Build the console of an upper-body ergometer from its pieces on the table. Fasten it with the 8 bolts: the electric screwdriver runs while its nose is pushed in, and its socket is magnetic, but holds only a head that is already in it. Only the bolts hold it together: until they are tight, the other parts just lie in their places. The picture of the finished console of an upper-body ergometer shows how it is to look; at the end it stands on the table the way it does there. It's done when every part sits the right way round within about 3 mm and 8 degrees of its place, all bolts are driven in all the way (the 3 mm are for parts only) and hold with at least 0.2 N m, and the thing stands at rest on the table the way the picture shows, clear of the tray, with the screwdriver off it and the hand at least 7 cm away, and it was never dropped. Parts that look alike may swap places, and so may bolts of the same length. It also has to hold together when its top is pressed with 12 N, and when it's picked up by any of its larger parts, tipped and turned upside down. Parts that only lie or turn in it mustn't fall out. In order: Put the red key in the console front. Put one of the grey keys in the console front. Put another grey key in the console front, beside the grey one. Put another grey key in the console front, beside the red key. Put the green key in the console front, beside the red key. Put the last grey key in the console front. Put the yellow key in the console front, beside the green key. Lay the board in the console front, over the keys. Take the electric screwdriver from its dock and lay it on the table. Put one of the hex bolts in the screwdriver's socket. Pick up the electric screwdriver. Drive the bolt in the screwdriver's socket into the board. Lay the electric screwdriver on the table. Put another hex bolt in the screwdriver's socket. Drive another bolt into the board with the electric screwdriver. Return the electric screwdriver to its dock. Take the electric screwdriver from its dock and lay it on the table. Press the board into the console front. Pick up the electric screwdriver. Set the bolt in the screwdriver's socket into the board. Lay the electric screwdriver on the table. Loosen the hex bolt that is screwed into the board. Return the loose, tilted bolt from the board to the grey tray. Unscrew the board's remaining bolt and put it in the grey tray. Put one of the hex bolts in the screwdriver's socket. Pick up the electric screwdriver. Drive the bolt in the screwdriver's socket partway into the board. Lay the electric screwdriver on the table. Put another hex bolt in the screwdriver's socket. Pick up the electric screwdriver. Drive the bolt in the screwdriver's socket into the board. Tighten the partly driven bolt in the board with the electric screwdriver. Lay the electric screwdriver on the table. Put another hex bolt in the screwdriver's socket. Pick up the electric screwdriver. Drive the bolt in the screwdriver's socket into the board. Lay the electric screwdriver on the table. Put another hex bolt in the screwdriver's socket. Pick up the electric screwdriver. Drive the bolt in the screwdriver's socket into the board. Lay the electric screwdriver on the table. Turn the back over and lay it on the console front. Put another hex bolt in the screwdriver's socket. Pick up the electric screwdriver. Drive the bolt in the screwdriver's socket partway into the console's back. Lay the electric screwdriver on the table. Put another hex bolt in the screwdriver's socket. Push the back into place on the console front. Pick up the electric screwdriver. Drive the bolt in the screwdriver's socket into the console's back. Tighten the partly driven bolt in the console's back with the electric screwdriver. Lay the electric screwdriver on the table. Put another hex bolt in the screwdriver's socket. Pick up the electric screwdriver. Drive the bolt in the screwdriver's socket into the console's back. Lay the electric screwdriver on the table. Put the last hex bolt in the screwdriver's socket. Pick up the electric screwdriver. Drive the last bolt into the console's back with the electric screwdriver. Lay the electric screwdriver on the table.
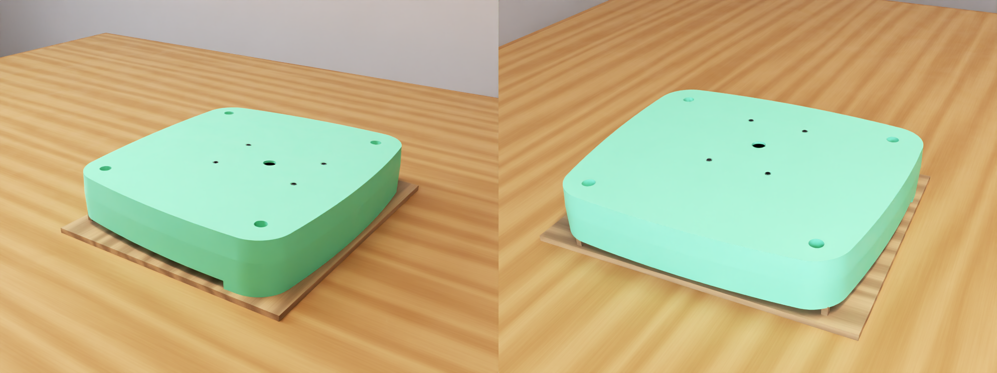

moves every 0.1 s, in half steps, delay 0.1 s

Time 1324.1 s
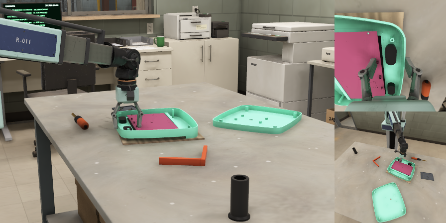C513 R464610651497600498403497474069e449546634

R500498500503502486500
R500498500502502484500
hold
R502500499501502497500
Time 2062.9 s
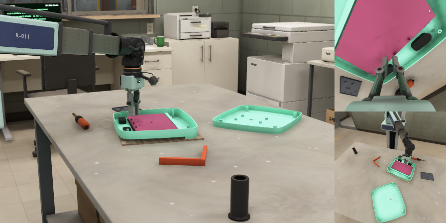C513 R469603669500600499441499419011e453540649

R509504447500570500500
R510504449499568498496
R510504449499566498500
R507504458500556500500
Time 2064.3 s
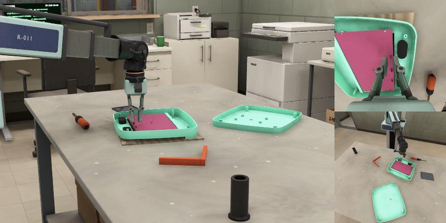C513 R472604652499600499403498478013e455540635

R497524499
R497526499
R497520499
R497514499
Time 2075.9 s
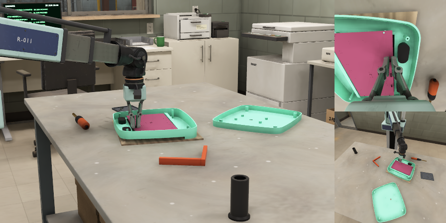C513 R471609652499600499403499477005e454545635

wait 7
R497496499
hold
hold
R497494499
hold
hold
hold
hold
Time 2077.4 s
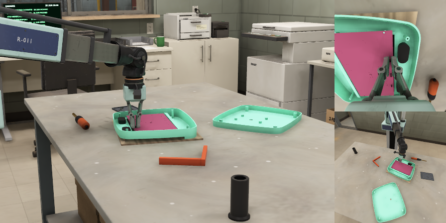C513 R471609652499600499403498477005e454545635

hold
hold
hold
hold
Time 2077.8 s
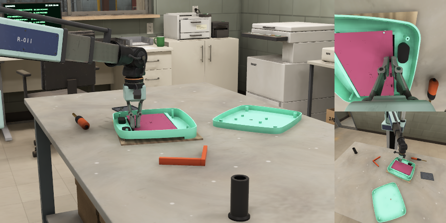C513 R471609652499600499403498477005e454544635

hold
hold
hold
hold
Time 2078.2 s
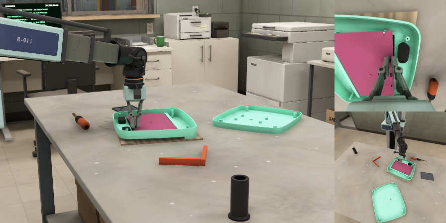C513 R471609652499600499403498477005e454544635

hold
hold
hold
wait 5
R498494501
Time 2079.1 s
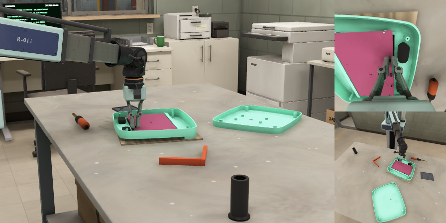C513 R471609652499600499403498477005e454544635

R498492501
hold
hold
hold
hold
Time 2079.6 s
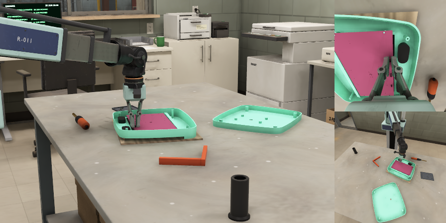C513 R471608652499600499403498477005e454544635

hold
hold
hold
hold
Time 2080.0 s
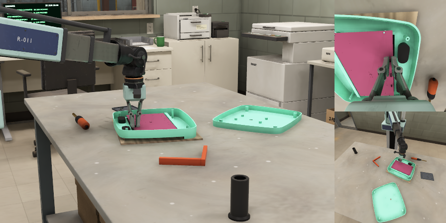C513 R471608652499600499403498477005e454544635

hold
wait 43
R497496499
R497498499
hold
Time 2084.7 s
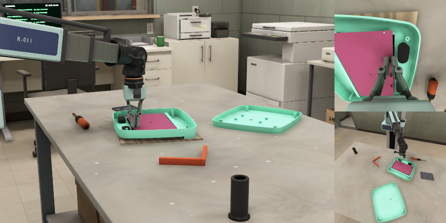C513 R471608652499600499403498477005e454544635

R497498499500500500500
hold
R499498498
hold
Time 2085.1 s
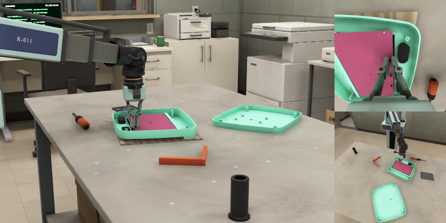C513 R471609652499600499403499477005e454545635

hold
R499498498
hold
R499500498
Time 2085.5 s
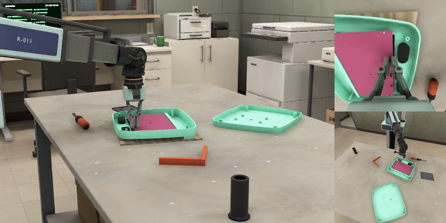C513 R471609652499600499403499477005e454545635

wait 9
R499500498500500500514
R499500498500500500506
hold
hold
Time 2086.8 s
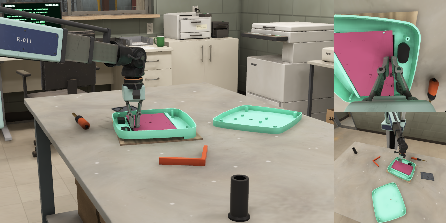C513 R471609652499600499403499477015e454545635

hold
hold
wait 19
R500494500
R500482500
